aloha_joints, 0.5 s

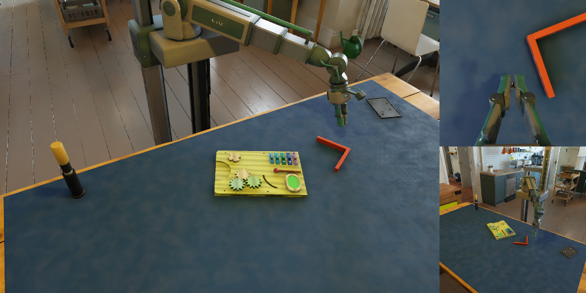R joints -38 78 94 94 -12 -59 -146, 635 405 82, 38 6 -92, 15 -99 -1, 7. Torso joints 693. Base. Camera 1316 -469 872, -66 33 -67, 45 89 0
[-0.666, 1.366, 0.094, 0.094, -0.215, -1.030, -2.549, 0.07, 0.693, 0.000, 0.000, 0.000]

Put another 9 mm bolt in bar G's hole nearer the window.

[-0.449, 1.385, 0.092, 0.092, -0.072, -1.281, -2.548, 0.08, 0.693, 0.000, 0.000, 0.000]
